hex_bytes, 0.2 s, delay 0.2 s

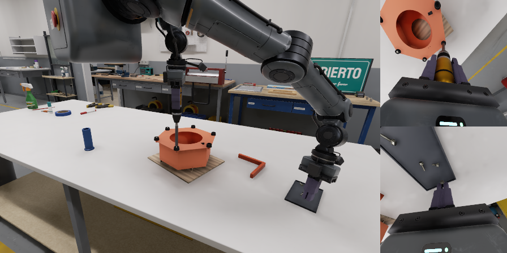R 395 418 523, -21 97 -15, 55 0 -83, 3. L -44 160 692, 0 100 0, -9 0 -100, 35. Base. Camera 1221, 1 33 94, 100 -2 0

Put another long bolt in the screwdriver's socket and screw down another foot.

800800800800800800FF5805803801800800800FFF800800800
